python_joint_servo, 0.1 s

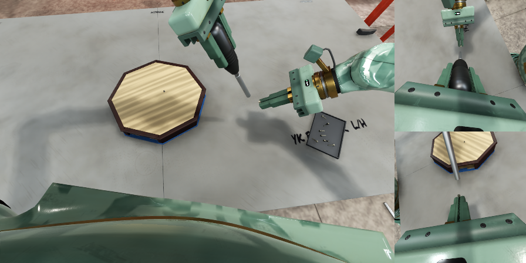R joints 105 60 -113 113 137 -44 130, 460 -140 111, 0 73 -68, 100 0 0, 2. L joints 108 31 -83 108 -97 77 -54, 465 -9 255, 0 -55 -84, -94 28 -18, 36. Torso joints 237. Base. Camera 172 8 488, 43 6 -90, 14 -99 0
right.servo_j([1.834, 1.039, -1.964, 1.978, 2.396, -0.773, 2.261])
right.gripper.move(0.002)
left.servo_j([1.890, 0.544, -1.453, 1.893, -1.685, 1.340, -0.940])
left.gripper.move(0.036)
torso.move(0.237)
base.move(0.000, 0.000, 0.000)

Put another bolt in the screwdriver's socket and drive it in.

right.servo_j([1.844, 1.030, -1.964, 1.986, 2.387, -0.766, 2.281])
right.gripper.move(0.000)
left.servo_j([1.876, 0.533, -1.442, 1.900, -1.688, 1.316, -0.923])
left.gripper.move(0.014)
